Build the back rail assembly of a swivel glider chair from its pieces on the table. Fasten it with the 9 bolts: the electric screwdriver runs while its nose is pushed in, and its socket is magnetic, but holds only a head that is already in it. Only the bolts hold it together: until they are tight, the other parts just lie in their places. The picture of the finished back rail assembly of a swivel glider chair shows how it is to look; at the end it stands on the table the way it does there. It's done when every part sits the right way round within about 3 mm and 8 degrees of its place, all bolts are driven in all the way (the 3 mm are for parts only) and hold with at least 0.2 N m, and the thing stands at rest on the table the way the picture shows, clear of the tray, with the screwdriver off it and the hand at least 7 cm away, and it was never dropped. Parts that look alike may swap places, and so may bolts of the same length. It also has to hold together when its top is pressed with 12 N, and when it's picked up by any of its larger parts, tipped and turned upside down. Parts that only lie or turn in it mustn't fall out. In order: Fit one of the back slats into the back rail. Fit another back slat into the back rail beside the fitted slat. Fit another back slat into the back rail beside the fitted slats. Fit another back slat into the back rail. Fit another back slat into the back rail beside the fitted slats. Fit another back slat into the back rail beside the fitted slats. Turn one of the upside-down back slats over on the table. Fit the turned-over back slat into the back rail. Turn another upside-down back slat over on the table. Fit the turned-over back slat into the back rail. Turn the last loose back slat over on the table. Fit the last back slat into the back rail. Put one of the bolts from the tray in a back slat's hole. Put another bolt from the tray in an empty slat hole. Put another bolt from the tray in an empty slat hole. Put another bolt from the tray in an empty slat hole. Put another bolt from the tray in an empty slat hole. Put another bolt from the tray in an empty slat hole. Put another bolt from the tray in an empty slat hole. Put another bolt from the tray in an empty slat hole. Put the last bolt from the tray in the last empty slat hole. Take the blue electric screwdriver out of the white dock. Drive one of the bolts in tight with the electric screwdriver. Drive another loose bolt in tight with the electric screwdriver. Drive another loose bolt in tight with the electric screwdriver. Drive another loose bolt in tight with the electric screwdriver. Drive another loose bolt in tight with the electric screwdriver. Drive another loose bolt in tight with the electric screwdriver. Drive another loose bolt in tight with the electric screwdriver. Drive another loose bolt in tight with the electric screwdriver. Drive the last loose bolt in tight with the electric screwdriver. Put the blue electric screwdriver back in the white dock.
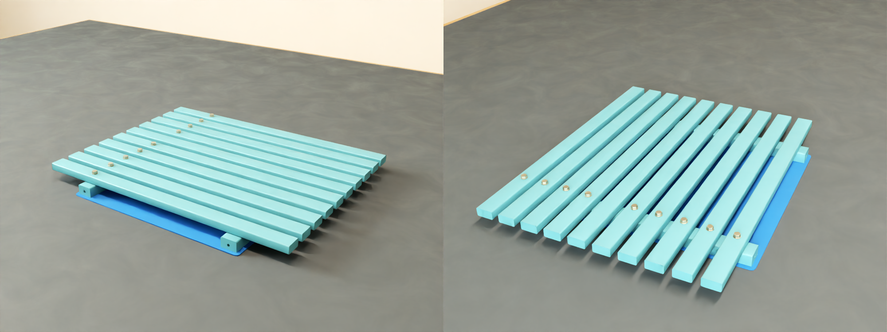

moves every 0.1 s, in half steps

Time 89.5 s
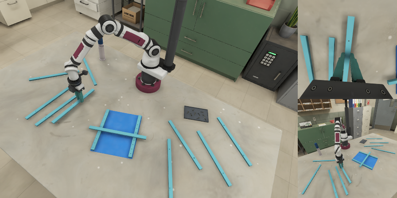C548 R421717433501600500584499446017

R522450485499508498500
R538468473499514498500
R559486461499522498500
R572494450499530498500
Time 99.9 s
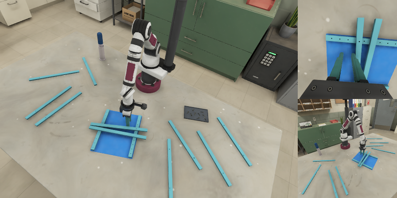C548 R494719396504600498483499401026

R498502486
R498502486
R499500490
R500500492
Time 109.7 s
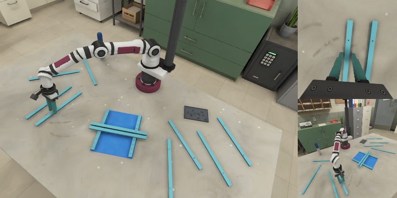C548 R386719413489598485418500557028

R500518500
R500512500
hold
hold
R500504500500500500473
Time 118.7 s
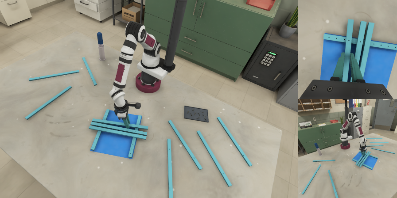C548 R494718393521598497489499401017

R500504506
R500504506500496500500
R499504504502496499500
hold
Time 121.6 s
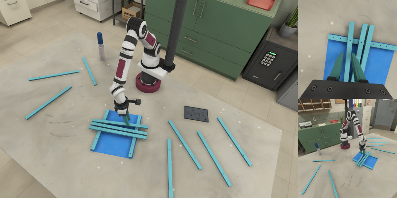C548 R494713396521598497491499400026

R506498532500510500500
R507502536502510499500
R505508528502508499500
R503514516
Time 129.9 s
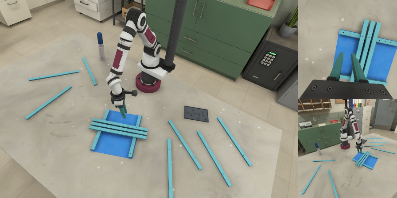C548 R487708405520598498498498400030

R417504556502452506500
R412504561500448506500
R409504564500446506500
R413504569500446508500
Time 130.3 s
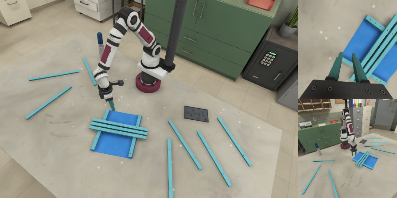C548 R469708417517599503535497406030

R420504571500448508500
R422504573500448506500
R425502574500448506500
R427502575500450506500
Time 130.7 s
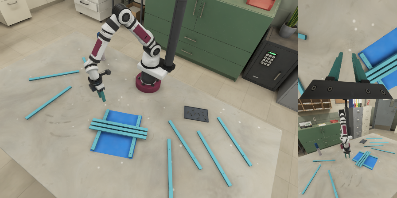C548 R453709433511599507568497427030

R428504577498450507500
R430504583497450505500
R433502588499452504500
R438502589499454504500
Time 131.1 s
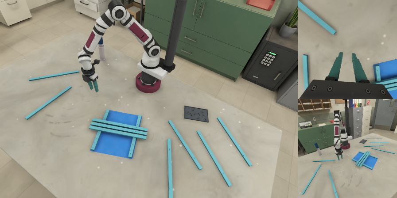C548 R438710451506600506590498456030

R442504588499456504500
R444504589499456503500
R449502590499458503500
R454500592499460503500
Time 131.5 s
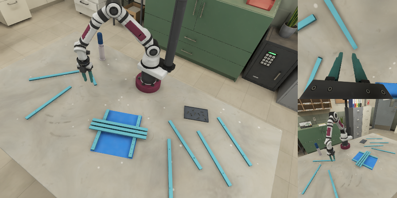C548 R427710471503600505599498486030

R460502594499460503500
R463502596499460503500
R465502597499462503500
R466502599498464501500
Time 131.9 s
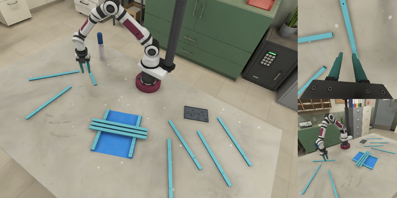C548 R419710492500600502599499515030

R471502601498464501500
R476502596500466500500
R481502586500470500500
R486502567500478500500
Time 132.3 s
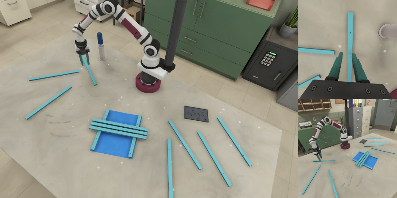C548 R413711512501600500592499539030

R493502544501486502500
R495502525501492502500
hold
hold
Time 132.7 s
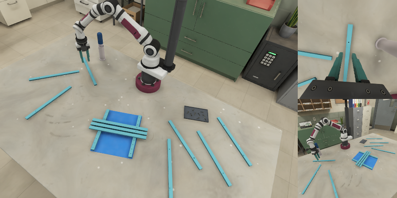C548 R412711519500600500589500546030

R500500500
hold
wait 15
R500500500500500500503
R501508497
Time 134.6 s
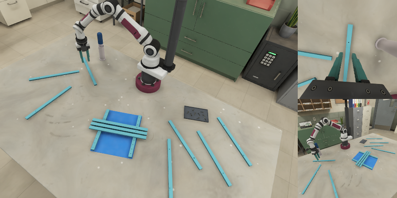C548 R412711519500600500589500546030

R505518490
R508528487502500499494
R508536487
R506536492
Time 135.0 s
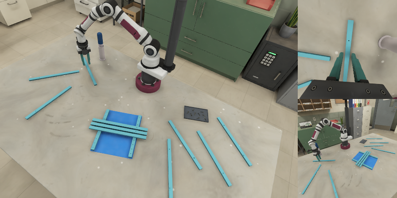C548 R413717516501600501589499546027

R503528497
R500518500
R500510500
R500504500
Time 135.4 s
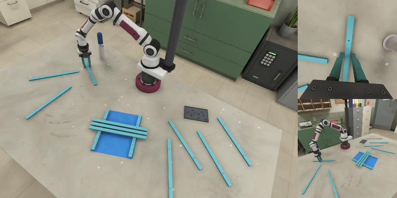C548 R414721516501600501589499546027

R500502500
R500502500500500500473
hold
hold
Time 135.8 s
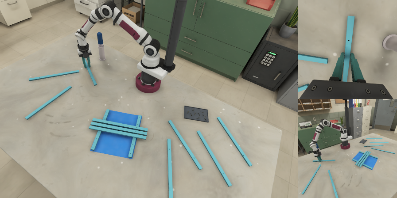C548 R414721516500600501589499546017

hold
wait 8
R500496500
R499484498
R499468498
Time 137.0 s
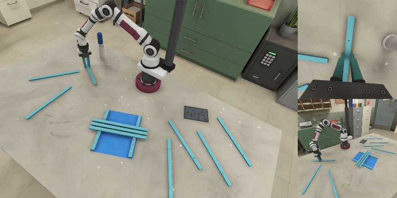C548 R414720516500600501589499546017

R501452496
R503448484498506501500
R506460465500512500500
R509478443499520498500
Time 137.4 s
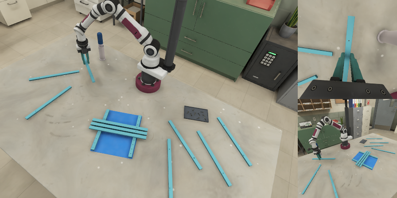C548 R414710512499600501591500542017

R515492420499528498500
R520498404500532500500
R528498397498536501500
R535498397497538499500
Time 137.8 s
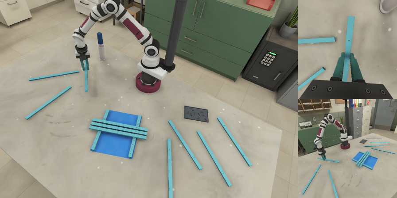C548 R419709492499600502598500519017

R540498399497538499500
R542500401497540499500
R547500401497542499500
R553500402497542499500
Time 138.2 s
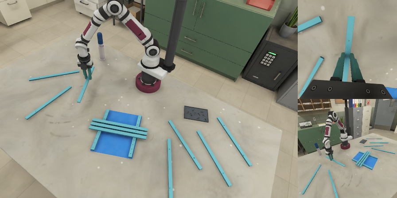C548 R428709470500600502599500489017

R556500405497542499500
R557500409497544497500
R560500410497546497500
R563498413497548499500
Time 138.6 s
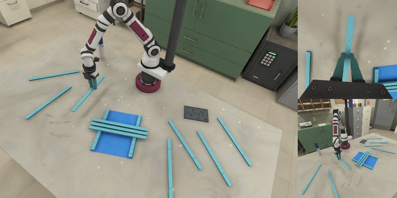C548 R440709450501600502590500457017

R567498414497548499500
R570498417497548497500
R575496418497550497500
R578498421497550497500
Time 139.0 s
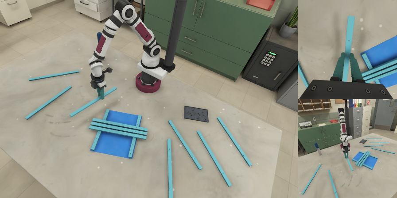C548 R455708431501600502569500427017

R582500426499552496500
R580500429497552497500
R583500430497552497500
R585500431497552497500
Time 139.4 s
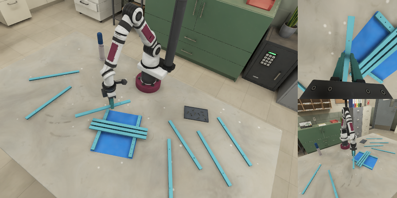C548 R472708415502600501536500407017

R588500433497552497500
R586498439497548497500
R578500448497542497500
R561506462499534496500
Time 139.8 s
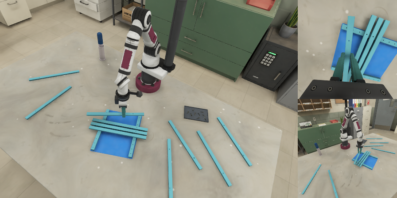C548 R489708403502600499501499400017

R541516477499524496500
R522524489497512499500
R509526495497504499500
R502520499
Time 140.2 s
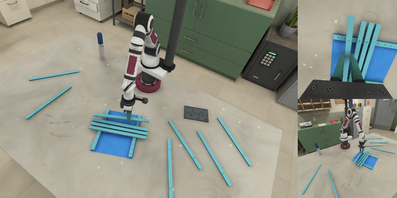C548 R495712400504600499490499401017

hold
hold
hold
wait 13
R500504500501500502500
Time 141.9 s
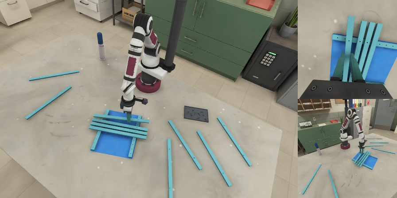C548 R495713400504600498490499401017

R499508498
R499508498
R499506498
R500508500
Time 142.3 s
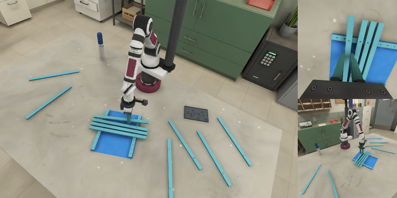C548 R495715399503600499490499401017

R500508500
R500506500
R500504500
R500504500
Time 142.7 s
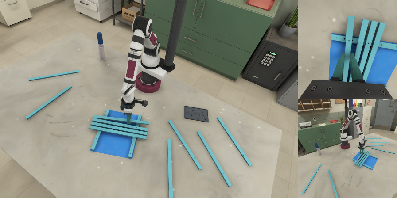C548 R495717399503600498490499401017

R497502499
hold
R501502496
hold
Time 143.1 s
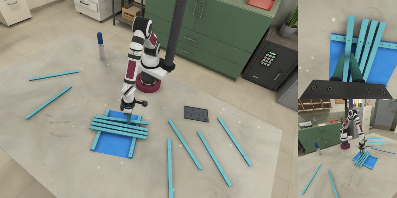C548 R495717399503600499489499401017

R503502497
R504502499
R504502501
R503502503
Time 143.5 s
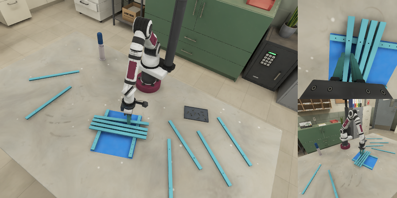C548 R495717399502600499489499401017

R503502503
R501502502
hold
R498502501
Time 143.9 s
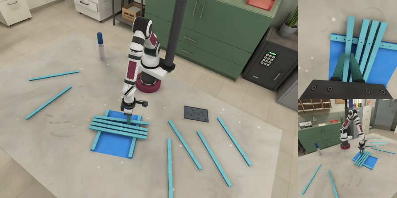C548 R495718399502600499490499401017

hold
R499502498
R501504497
hold
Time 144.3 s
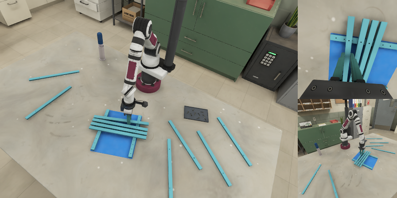C548 R495718399502600499489499401017

hold
R503502501
hold
R503502503501496497500
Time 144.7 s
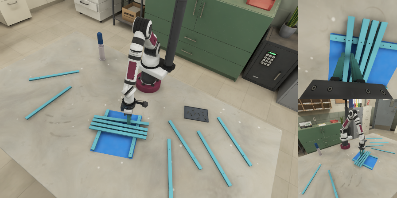C548 R495718399502600499490499401017

R502504506
hold
R501504504499496498500
hold
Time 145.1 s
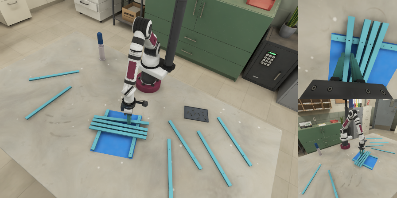C548 R495718400503600499492499400017

hold
hold
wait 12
R501504502501500497515
R501504502501500497509
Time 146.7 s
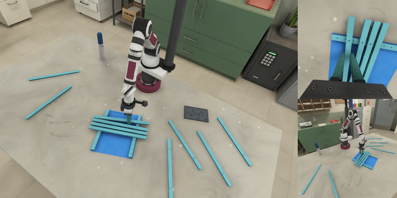C548 R495718400503600499492499400025

hold
hold
R500498500
R500488500
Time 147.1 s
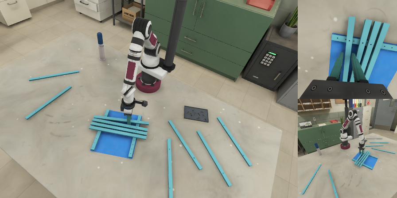C548 R495718400504600499492499400026

R500480500
R500480500
R501484504
R503488516500504500500
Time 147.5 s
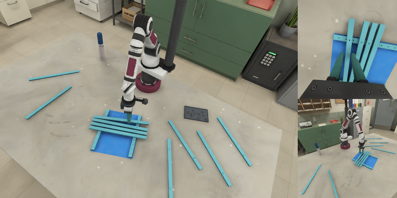C548 R495714401504600499492499400026

R505494528500508500500
R504500534500510500500
R504504534500510500500
R504510526
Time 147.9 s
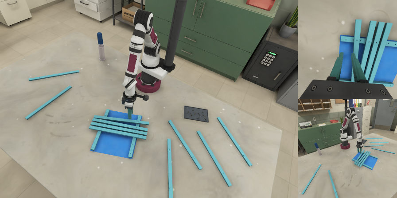C548 R496714408504600498485499401026

R502514514
R500518506502502499500
R501518502
R501512496
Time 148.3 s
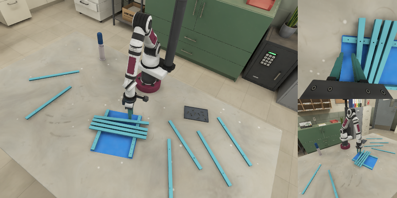C548 R496718409504600499484500401026

R499506490
R498504488
R498500488
R498498488
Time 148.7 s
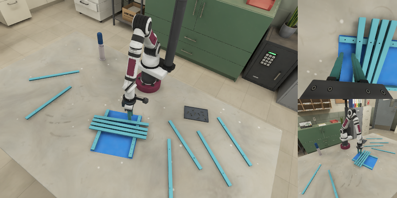C548 R496718406504600499484500401026

R498500492
R499500496
R499500496
hold
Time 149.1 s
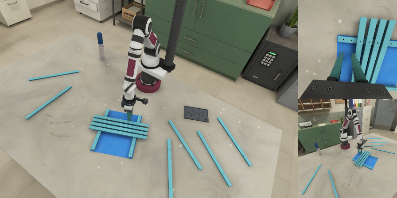C548 R496718406504600499484500401026

hold
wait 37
R501496504
R500492506
R500476506
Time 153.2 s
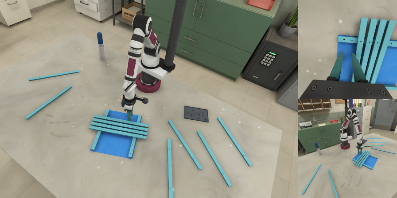C548 R496718406504600499484499401026

R501460504501498502500
R509458495501490502500
R517466482501482504504
R532482467500468506500
